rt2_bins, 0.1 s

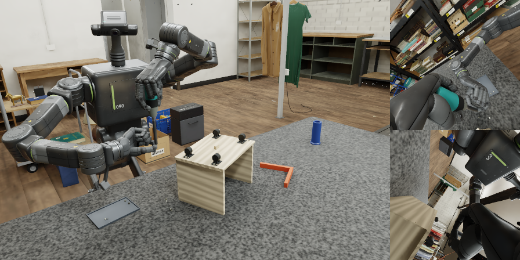R 522 -86 214, 40 92 -8, -92 40 4, 0, tips 19 40 107, 19 52 108, 7 45 63, -10 43 56, -22 42 51. L 521 -98 352, 1 1 -100, -19 98 1, 29, tips 15 -20 124, 24 -64 125, 6 -64 125, -10 -43 56, -22 -42 51. Base. Camera 1336 -492 600, -77 53 -35, 57 82 -4

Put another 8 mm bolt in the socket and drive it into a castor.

0 128 128 128 128 128 128 255 128 128 128 128 128 128 128 128 128 128 128 128 128 128 128 128 128 128 129 129 130 217 128 128 128 128 128 128 128 128 128 128 128 128 128 128 128 128 128 128
